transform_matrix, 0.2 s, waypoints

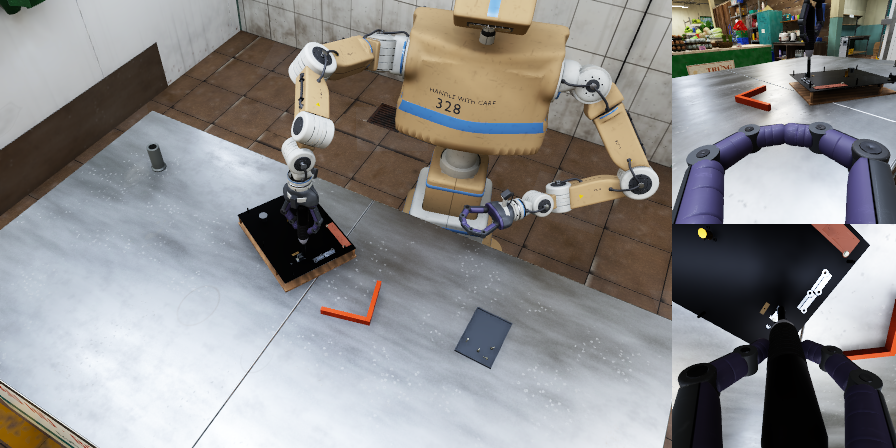R 509 -359 167, 5 1 -100, 17 99 2, 22, tips 0 -18 145, 0 20 146. L 340 37 106, 57 -82 -3, -82 -57 0, 0, tips 0 6 130, 0 -4 130. Base. Camera 1410 -16 1270, -64 -18 -75, -27 96 0
right matrix: -0.985 0.167 0.054 0.509 0.168 0.986 0.012 -0.359 -0.051 0.021 -0.998 0.167; gripper: 0.022; thumb: 0.000 -0.018 0.145; index: 0.000 0.020 0.146
left matrix: 0.017 -0.824 0.567 0.340 -0.023 -0.567 -0.823 0.037 1.000 0.001 -0.029 0.106; gripper: 0.000; thumb: 0.000 0.006 0.130; index: 0.000 -0.004 0.130
base: 0.000 0.000 0.000

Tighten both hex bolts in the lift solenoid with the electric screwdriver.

right matrix: -0.985 0.165 0.049 0.508 0.166 0.986 0.017 -0.360 -0.046 0.025 -0.999 0.158; gripper: 0.007; thumb: 0.000 0.008 0.132; index: 0.000 -0.021 0.122
left matrix: 0.018 -0.824 0.566 0.340 -0.024 -0.567 -0.824 0.037 1.000 0.001 -0.029 0.106; thumb: 0.000 0.001 0.127; index: 0.000 0.003 0.126
